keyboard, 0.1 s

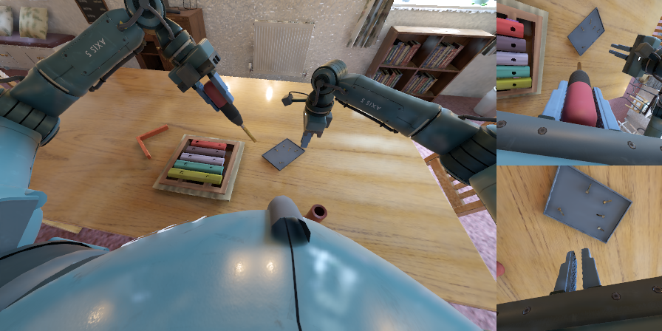R 187 391 394, 0 100 0, 19 0 98, 10. L -66 240 386, 57 82 -10, 80 -58 -14, 35. Base. Camera 493, 0 80 60, 100 0 0

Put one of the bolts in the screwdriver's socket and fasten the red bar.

L> x35 B 9 12 0.0
